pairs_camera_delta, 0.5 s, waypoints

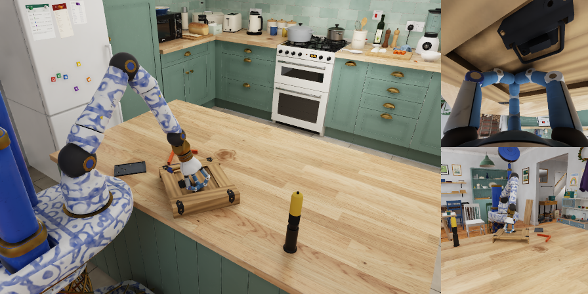R -85 171 1375, 34 84 42, 58 -54 61, 1, tips 0 -8 132, 7 4 132, -7 4 131. Base. Camera 868, 0 -87 -49

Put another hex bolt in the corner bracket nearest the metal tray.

position x=+1 y=-11 z=-9 rotation rx=+1.0 ry=+2.7 rz=+2.9 grip=-1 thumb thumb_x=+0 thumb_y=+2 thumb_z=-2 index index_x=-4 index_y=-2 index_z=-3 middle middle_x=+3 middle_y=-1 middle_z=-1
